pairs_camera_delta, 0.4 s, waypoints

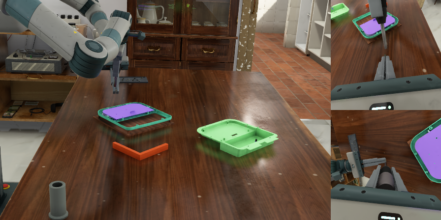R -201 -164 1951, -14 65 75, -11 74 -66, 35. L -216 -86 2061, 11 89 -45, -98 3 -20, 2. Base. Camera 654, 4 -94 -33

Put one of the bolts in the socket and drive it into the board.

R: position x=-2 y=+8 z=+8 rotation rx=-0.2 ry=+0.3 rz=+0.4 grip=-10 | L: position x=+0 y=+0 z=-1 grip=-2 | base forward=+0 left=+0 turn_left=+0.0
